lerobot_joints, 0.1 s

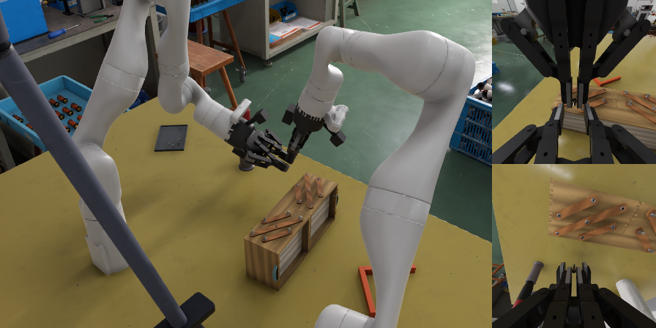R joints 15 44 -43 74 13 62 58, 462 89 213, -11 31 -95, -94 -34 0, 6. L joints 5 36 19 135 -96 73 -14, 452 115 185, 31 -84 -44, -94 -34 1, 30. Camera -348 -544 945, 57 56 -60, 68 -73 -4
{"right_j1.pos": 14.7, "right_j2.pos": 43.6, "right_j3.pos": -42.8, "right_j4.pos": 74.3, "right_j5.pos": 12.6, "right_j6.pos": 62.1, "right_j7.pos": 58.4, "right_grip.pos": 7, "left_j1.pos": 5.5, "left_j2.pos": 35.6, "left_j3.pos": 19.0, "left_j4.pos": 134.7, "left_j5.pos": -95.8, "left_j6.pos": 73.1, "left_j7.pos": -13.8, "left_grip.pos": 35}

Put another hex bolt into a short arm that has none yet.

{"right_j1.pos": 14.4, "right_j2.pos": 43.5, "right_j3.pos": -42.9, "right_j4.pos": 74.3, "right_j5.pos": 12.6, "right_j6.pos": 62.3, "right_j7.pos": 58.6, "right_grip.pos": 7, "left_j1.pos": 5.1, "left_j2.pos": 35.6, "left_j3.pos": 19.2, "left_j4.pos": 134.9, "left_j5.pos": -95.3, "left_j6.pos": 73.3, "left_j7.pos": -13.6, "left_grip.pos": 35}
